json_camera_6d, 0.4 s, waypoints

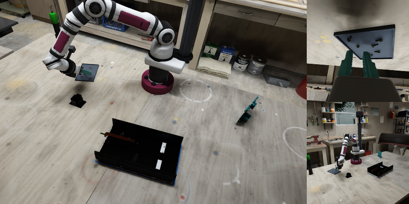R -345 -155 993, 22 1 98, -92 -33 21, 17. Camera 1432, 8 -69 -72
{"arm": {"position": [-0.345, -0.155, 0.993], "rotation": [-0.321, 0.945, 0.059, -0.922, -0.326, 0.211], "gripper": 0.017}}

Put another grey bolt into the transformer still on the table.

{"arm": {"position": [-0.349, -0.146, 0.987], "rotation": [-0.250, 0.916, 0.315, -0.927, -0.320, 0.194], "gripper": 0.017}}
